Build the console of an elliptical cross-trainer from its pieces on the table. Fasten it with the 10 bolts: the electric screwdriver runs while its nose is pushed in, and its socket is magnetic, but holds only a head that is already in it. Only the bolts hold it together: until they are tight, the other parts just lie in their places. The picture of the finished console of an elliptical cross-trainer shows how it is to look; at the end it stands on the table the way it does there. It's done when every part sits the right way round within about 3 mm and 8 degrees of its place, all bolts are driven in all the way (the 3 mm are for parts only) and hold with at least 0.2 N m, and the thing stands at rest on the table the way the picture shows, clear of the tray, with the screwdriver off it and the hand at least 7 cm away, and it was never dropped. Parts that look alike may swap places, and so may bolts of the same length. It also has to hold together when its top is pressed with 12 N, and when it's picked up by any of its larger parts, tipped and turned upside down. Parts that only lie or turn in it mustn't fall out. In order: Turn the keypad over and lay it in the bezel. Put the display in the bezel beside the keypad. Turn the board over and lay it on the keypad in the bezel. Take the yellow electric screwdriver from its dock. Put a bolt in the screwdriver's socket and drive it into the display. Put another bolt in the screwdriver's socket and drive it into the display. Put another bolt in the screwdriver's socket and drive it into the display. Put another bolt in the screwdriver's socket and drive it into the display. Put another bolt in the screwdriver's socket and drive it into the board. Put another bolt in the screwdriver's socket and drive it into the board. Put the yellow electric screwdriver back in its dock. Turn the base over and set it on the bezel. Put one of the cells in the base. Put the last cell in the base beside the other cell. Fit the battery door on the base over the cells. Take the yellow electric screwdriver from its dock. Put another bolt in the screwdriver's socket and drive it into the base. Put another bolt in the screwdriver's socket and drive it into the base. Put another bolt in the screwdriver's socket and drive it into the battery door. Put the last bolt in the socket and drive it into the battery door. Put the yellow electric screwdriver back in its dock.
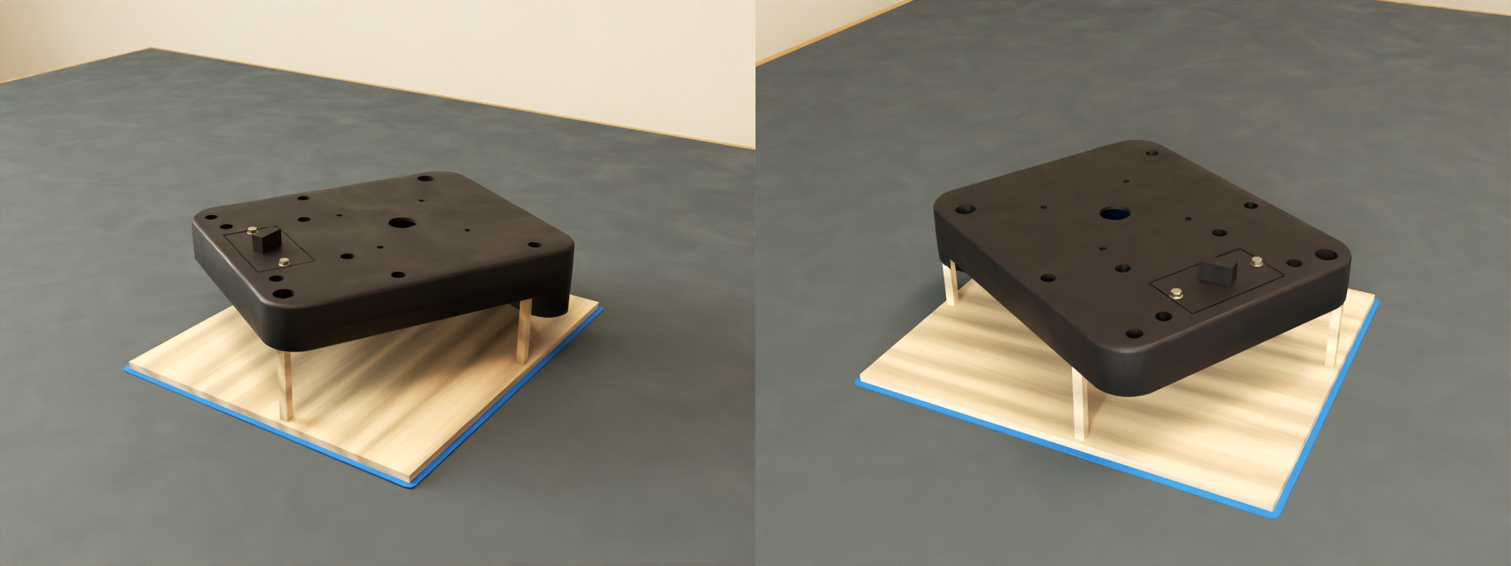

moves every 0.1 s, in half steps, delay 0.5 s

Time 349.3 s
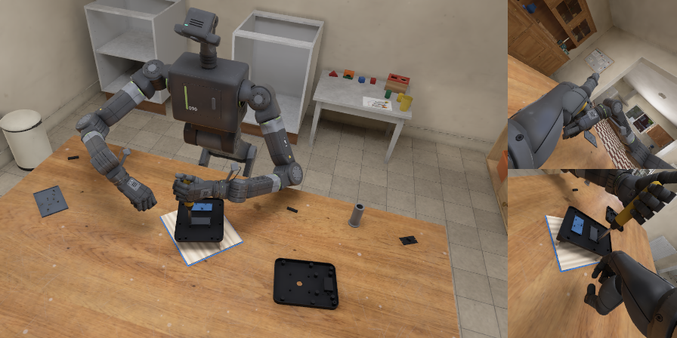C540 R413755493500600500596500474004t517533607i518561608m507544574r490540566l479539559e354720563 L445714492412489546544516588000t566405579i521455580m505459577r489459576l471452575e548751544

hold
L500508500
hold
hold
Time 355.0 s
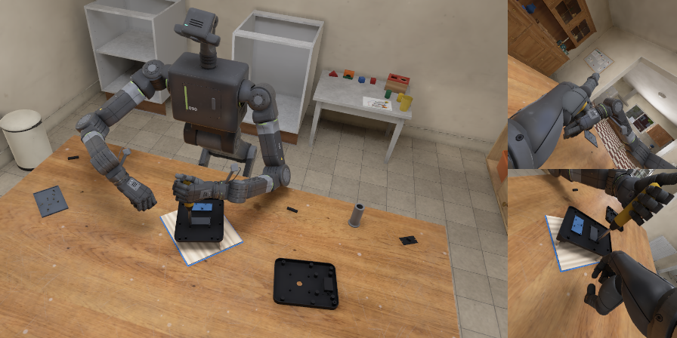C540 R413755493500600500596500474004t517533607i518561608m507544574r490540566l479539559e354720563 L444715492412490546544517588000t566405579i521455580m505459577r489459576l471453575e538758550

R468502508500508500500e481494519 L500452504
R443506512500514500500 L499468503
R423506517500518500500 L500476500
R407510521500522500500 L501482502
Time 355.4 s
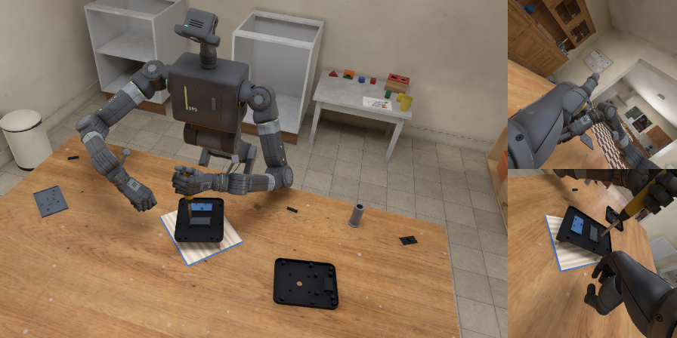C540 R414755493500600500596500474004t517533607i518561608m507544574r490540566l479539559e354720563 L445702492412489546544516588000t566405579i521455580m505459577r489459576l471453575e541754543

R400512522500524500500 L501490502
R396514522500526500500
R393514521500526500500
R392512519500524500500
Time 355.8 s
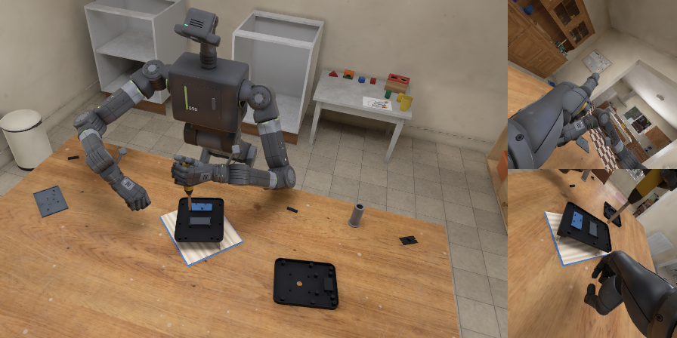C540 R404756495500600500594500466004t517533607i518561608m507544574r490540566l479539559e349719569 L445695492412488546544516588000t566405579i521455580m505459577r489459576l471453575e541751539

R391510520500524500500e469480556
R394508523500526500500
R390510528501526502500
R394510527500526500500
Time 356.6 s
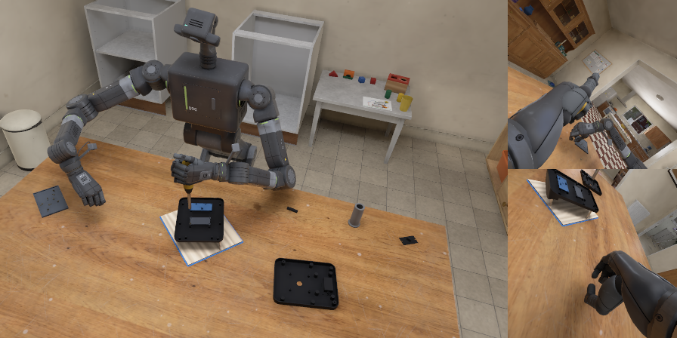C540 R363761503500600500577500437004t517533607i518561608m507544574r490540566l479539559e336715592 L445694492412488546544516588000t566405579i521455580m505459577r489459576l471453575e541750538

R396510522499524503500
R400508522500524500500
R409510522500522500500
R425514517501518502500e497494504
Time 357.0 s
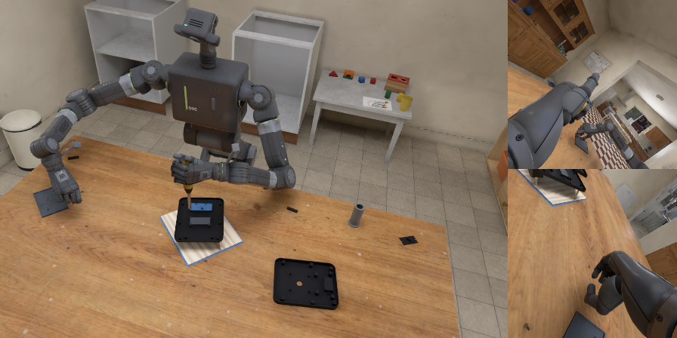C540 R342764507501600500565500424004t517533607i518561608m507544574r490540566l479539559e334713599 L444694492412488546544516588000t566405579i521455580m505459577r489459576l471453575e541750538

R447524515501514502500
R469528510
R487530505498504501500
R498520501
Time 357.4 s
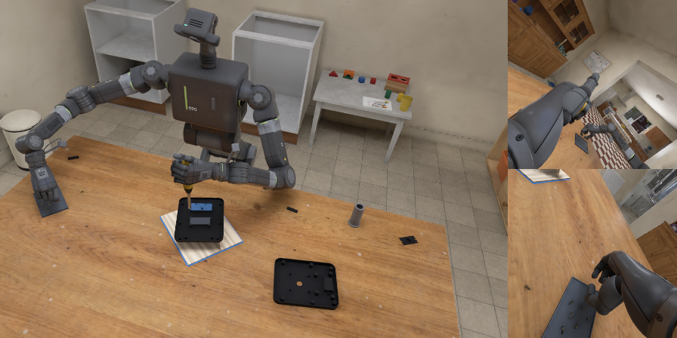C540 R323766511500600500553500415004t517533607i518561608m507544574r490540566l479539559e333712602 L444694492412488546544516588000t566405579i521455580m505459577r489459576l471453575e541750538

R503508501
hold
hold
hold
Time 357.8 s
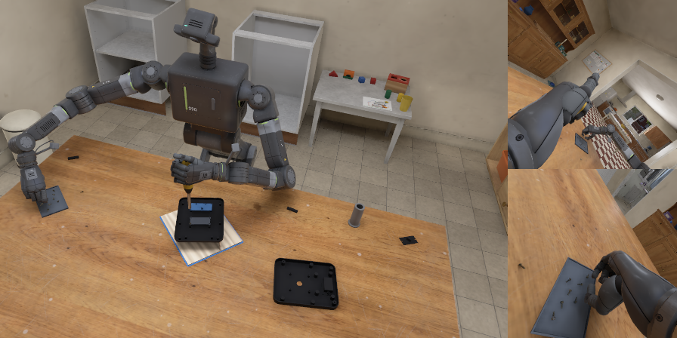C540 R315771513500600500547500412004t517533607i518561608m507544574r490540566l479539559e333713601 L444694492412488546544516588000t566405579i521455580m505459577r489459576l471453575e541750538

hold
hold
hold
hold
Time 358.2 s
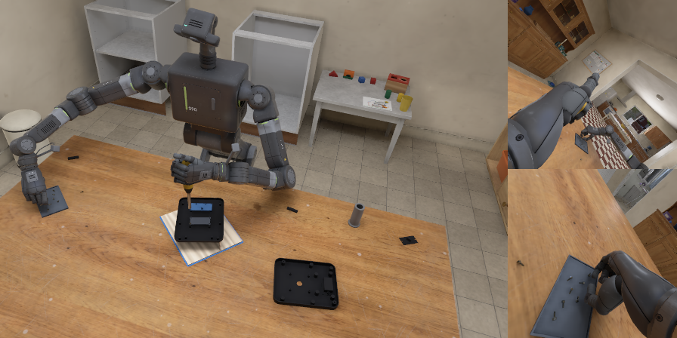C540 R315773513500600500547500412004t517533607i518561608m507544574r490540566l479539559e333713601 L444694492412488546544516588000t566405579i521455580m505459577r489459576l471453575e541750538

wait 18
R504500503
R506504503
R507508505500498500500
R508508507
R508508507
R507508505
R506506503500498500500
R508508502
R506508503
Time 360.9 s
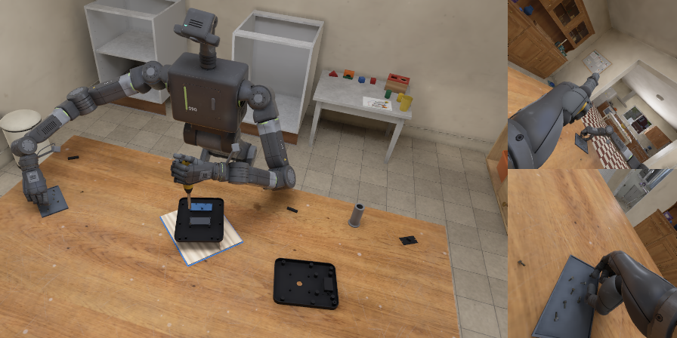C540 R316774514500600500547500412004t517533607i518561608m507544574r490540566l479539559e333714602 L444694492412488546544516588000t566405579i521455580m505459577r489459576l471453575e541750538

R505510504
R502510504
R501510502
R501510502
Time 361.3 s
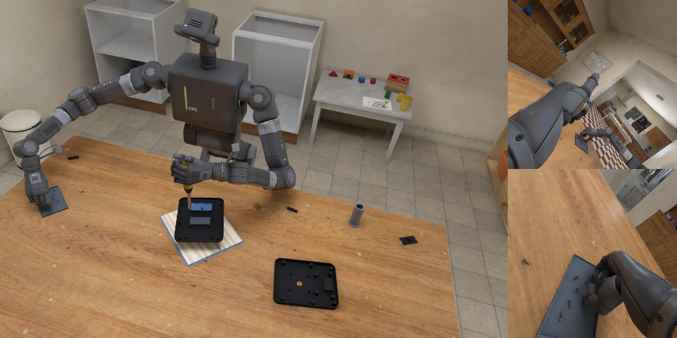C540 R317776514500600500548500412004t517533607i518561608m507544574r490540566l479539559e334715602 L444694492412488546544516588000t566405579i521455580m505459577r489459576l471453575e541750538

R501510502
R501508502
hold
R503496501
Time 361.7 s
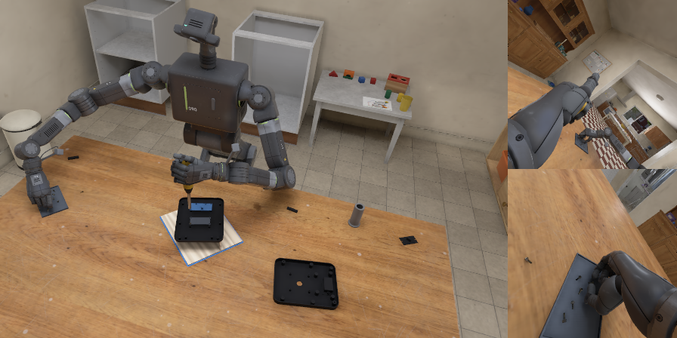C540 R317779515500600500548500412004t517533607i518561608m507544574r490540566l479539559e334716602 L444694492412488546544516588000t566405579i521455580m505459577r489459576l471453575e541750538

hold
Rt501500500
hold
hold
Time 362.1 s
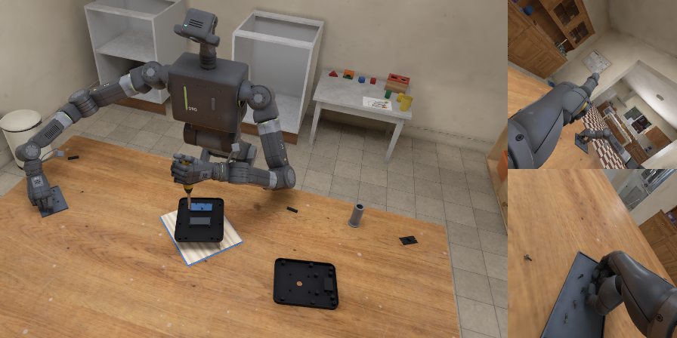C540 R317781515500600499548499412004t517534606i518560607m507544574r490540566l479539559e334717602 L445694492412488546544516588000t566405579i521455580m505459577r489459576l471453575e541750538

hold
Rt499500500
hold
hold
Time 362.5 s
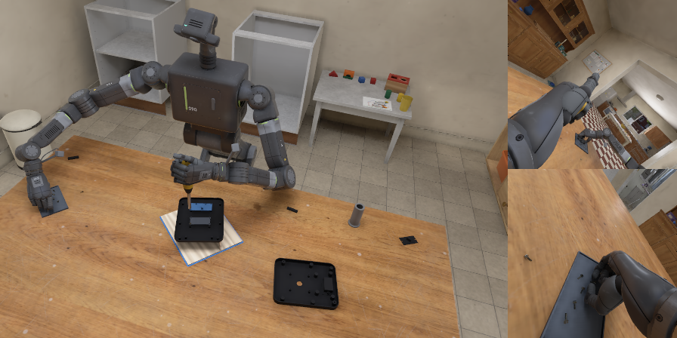C540 R317780515500600500548500412004t517534606i518561608m507544574r490540566l479539559e334717602 L444694492412488546544516588000t566405579i521455580m505459577r489459576l471453575e541751538

hold
R502496504
Rt500502500i500498500
Rt500504500i500495500
hold
Rt500503500i500495500
Ri500495500
Rt500502500i500495500
Rt500502500i500497500
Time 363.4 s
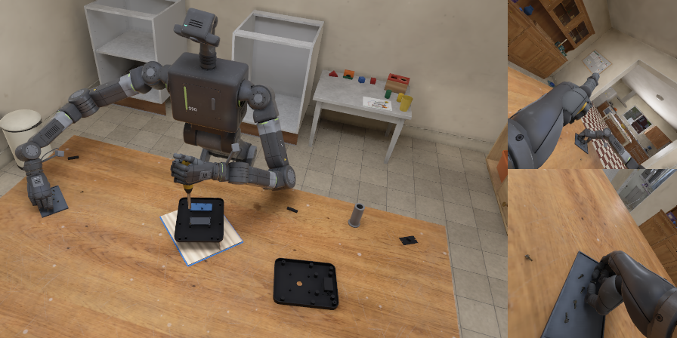C540 R317780515500600500548500412001t517535606i518559608m507544574r490540566l479539559e334716602 L444694492412488546544516588000t566405579i521455580m505459577r489459576l471453575e541751538

Rt500504500
Rt500502499
Ri501497498m500500499r500500499
Rt501504497i501494496m500500497r500500497l500500498
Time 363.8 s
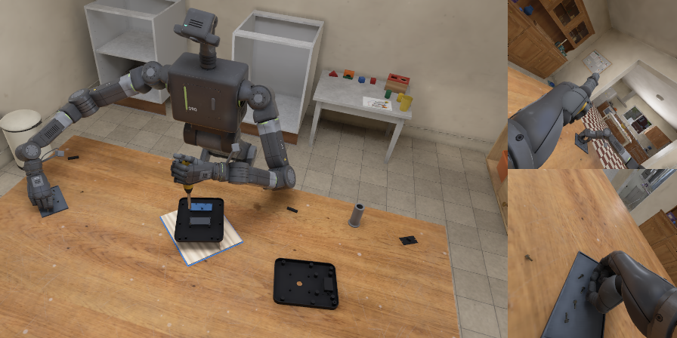C540 R317780515500600500548500412000t517538607i519553608m507544574r490540566l479539559e334716602 L444694492412488546544516588000t566405579i521455580m505459577r489459576l471453575e541750538

Rl501500497
R503494501t501505497i501494496m500500497r500500497
R503492501m500500497r500500497l501501498
R500490500m500500497r500500497l500500498
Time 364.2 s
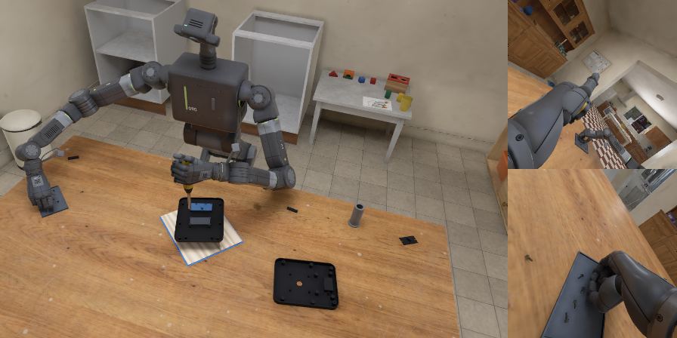C540 R317780515500600500548500412000t517540607i519552608m507544574r490540566l479539559e334716602 L444694492412488546544516588000t566405579i521455580m505459577r489459576l471453575e541750538

R500490500m500500497r500500497l500500498
Rm500500497r500500497l500500498
Rm500500497l500501498
Rm500500497r500501498l500501498
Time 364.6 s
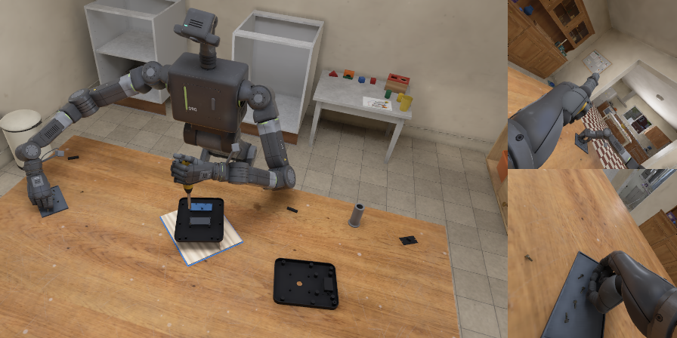C540 R317780515500600500548500412000t517539606i519552608m507544570r490540562l479540556e334716602 L444694492412488546544516588000t566405579i521455580m505459577r489459576l471453575e541750538

Rm500500497l500501498
Rr500501499
Rm500501498r499501499l500501499
Rl500501499
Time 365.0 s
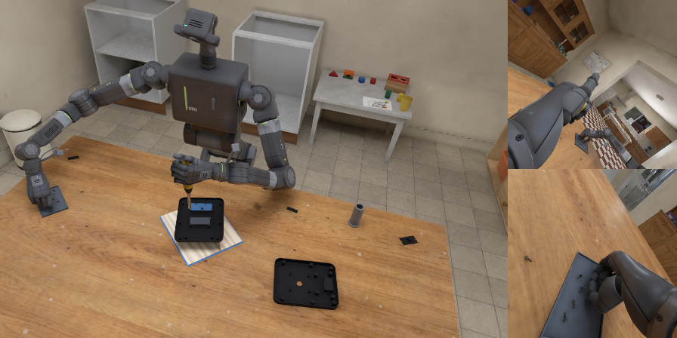C540 R317779515500600500548500412000t517539606i519552608m507544566r490540559l479540553e334716602 L444694492412488546544516588000t566405579i521455580m505459577r489459576l471453575e541751538

Rt501506497r499501499
Rt502512493i503488492m500500502r500501500l500499501
Rt503518488i504482487
R504490503t503520486i505481485m500500501r500501500l501500500 L499496503
R504480503i505481484m500500499 L495496503
R509466504496496502500r500501499l500501499 L487494505
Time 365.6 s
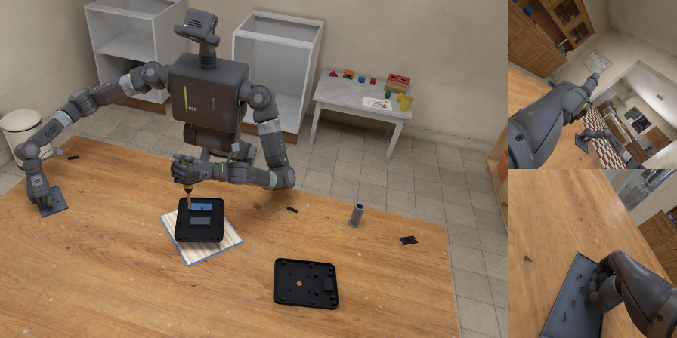C540 R317779515500600500548500412000t517539606i519552608m507545563r490541557l478542551e334716602 L444694492412488546544516588000t566405579i521455580m505459577r489459576l471453575e541751538

R520456503492492502500 L480492506
R536454503483482502500 L473490508
R553464506474474503500 L466488509499502498500
R566472508467466502500 L460486510
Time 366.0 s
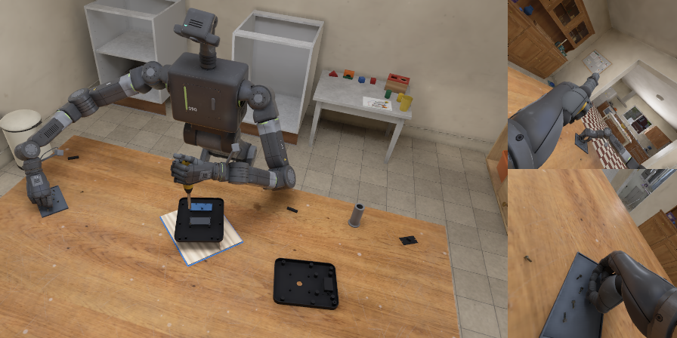C540 R317778515500600500548500412000t517539607i519551608m507545564r490542557l478541552e334715603 L444694492412488546544516588000t566405579i521455580m505459577r489459576l471453575e541750538

R573476509461460503500 L454484511
R576476507458458502500 L446486513
R579478507458456502500 L440484514500502500500
R581476506458456502500 L435484519i501501496
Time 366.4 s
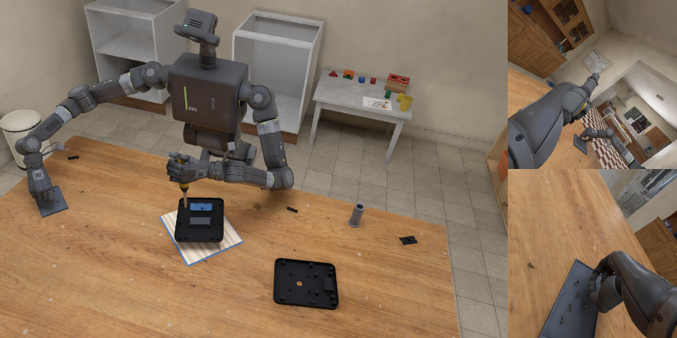C540 R321771515499600492555494417000t517539607i519551608m507545563r490543556l478542551e332713609 L439693493412488546544516588000t566405579i521455580m505459577r489459576l471453575e538750536

R579476503458458502500e508516519 L435482519
R581474502458458502500 L433482520499502498500
R578476501456456503500 L434482517
R575476505456456503500 L433482515e448486480
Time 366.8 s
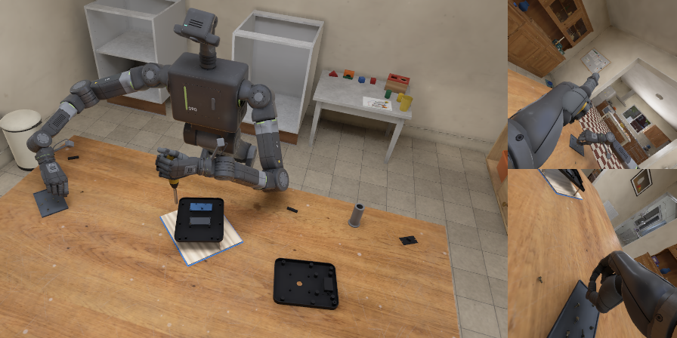C540 R335767515502594467575477438000t517539607i519551608m507545563r490543556l478542551e333714617 L429691495413489547546516588000t566405579i521455580m505459577r489459576l471453575e530749532

R574476506458456502500 L433482515e462474471
R575474505459456504500 L433482515499502498500e472464461
R576476502459456504500 L433482515e471458459
R578478501459456504500 L432482514500502500500
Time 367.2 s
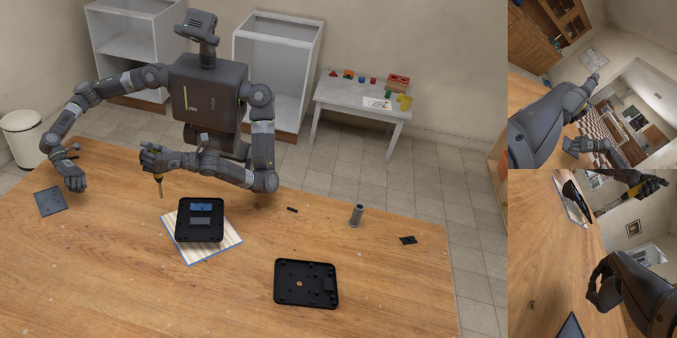C540 R350762515513582444589466469000t517539607i519551608m507545563r490543556l478542551e334718620 L416688499414488549547516587000t566405579i522456579m505459577r489459576l471453575e519748528

R575478500458458502500 L433482515498502501500
R577478499456458503500 L433482515e436484496
R574480499459458504500 L434482517499502498500
R576480498459456504500e521528450 L438480515
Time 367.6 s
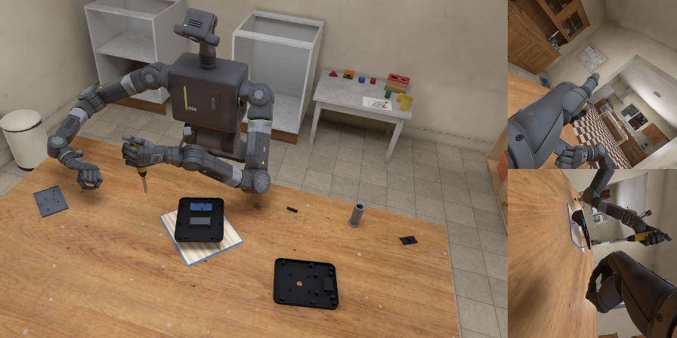C540 R365757515529565430593464506000t517539607i519551608m507545563r490543556l478542551e338725618 L403685502414489550548516586000t566405579i522456579m505459577r489459576l471453575e512742522

R573480497459456504500 L442484515i500501496
R573478497461458503500 L450484513e454480500
R575478496463462504500 L456486515499500498500e467474490
R570480487471470502500 L467494511
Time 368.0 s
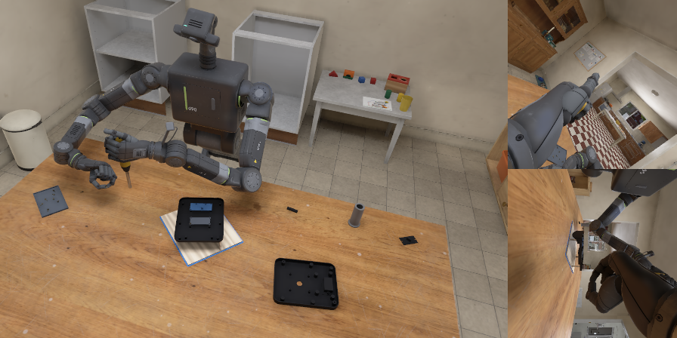C540 R380753514549544425587473541000t517539607i519551608m507545563r490543556l478542551e343733612 L389682504415488552550516585000t566405579i522456579m505459577r489459576l471453575e501738520

R561484478480480501500 L477502508e489482492
R550486475489490501500 L487510505
R539488479 L495512503e508488489
R525492487 L501510502
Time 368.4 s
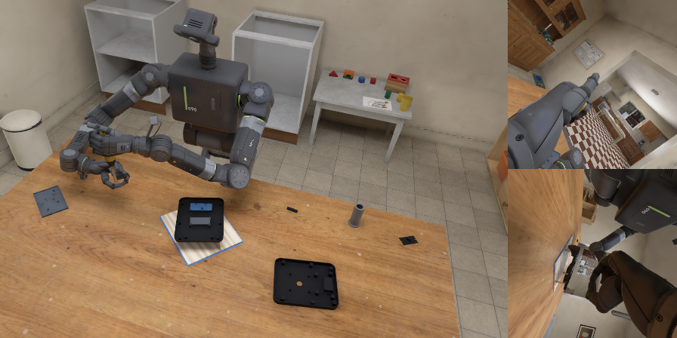C540 R395748513569526432572490569000t517539607i519551608m507545563r490543556l478542551e347738602 L378679507416488552550516585000t566405579i522456579m505459577r489459576l471453575e492734520

hold
hold
L502496504498502501500
hold
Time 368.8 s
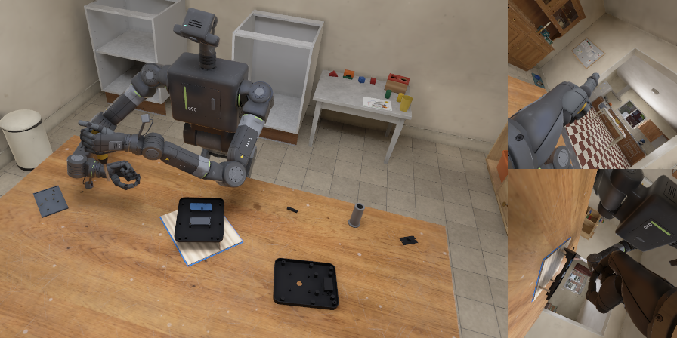C540 R406745509577519438563500578000t517539606i519551608m507545563r490543556l478542551e351740594 L373680508416488552551516585000t566405579i522456579m505459577r489459576l471453575e491732519

hold
L503496501499500498500
hold
hold
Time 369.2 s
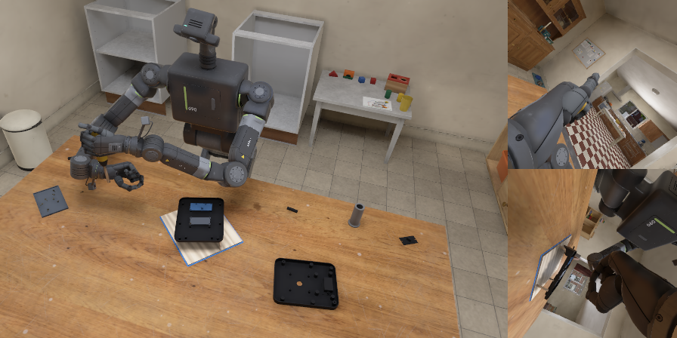C540 R408745508576519438563500578000t517539606i519551608m507545563r490543556l478542551e352740593 L373682508416489552550516585000t566405579i522456579m505459577r489459576l471453575e492731518

hold
hold
hold
hold
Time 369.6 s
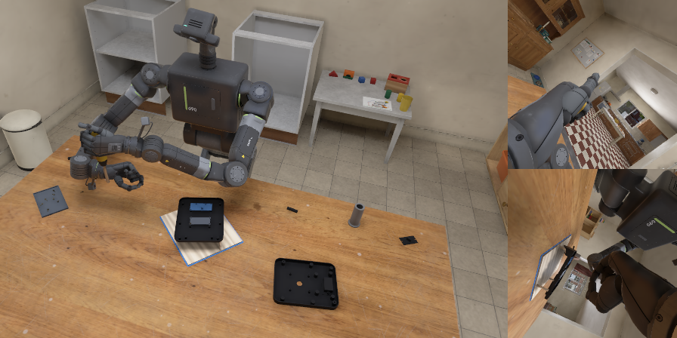C540 R408745508576519438563500578000t517539606i519551608m507545563r490543556l478542551e352740593 L373682508416488553551516584000t566405579i522456579m505459577r489459576l471453575e492731517

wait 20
L505496502
L517500507500504500500
L534502513500508500500
L552506520499514498500
L562506526497518499500
L565508528499520498500e584458457
L568508529499520498500e579464469
L564508529499520498500
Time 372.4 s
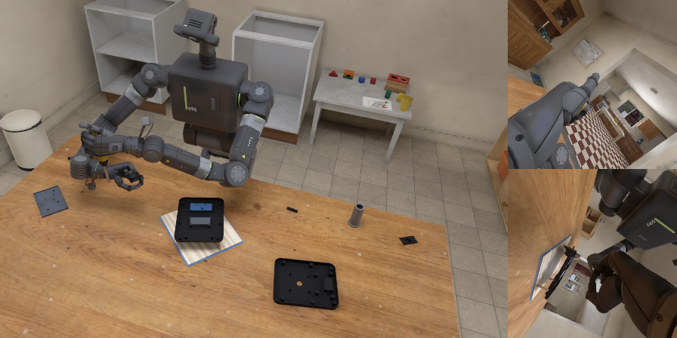C540 R408745508576519438563500578000t517539606i519551608m507545563r490543556l478542551e352740593 L375682509417488555553516583000t566405579i522456579m505459577r489459576l471453575e495731516

L558508528498518501500
L546508525498514501500
L532510517498510501500
L519504510
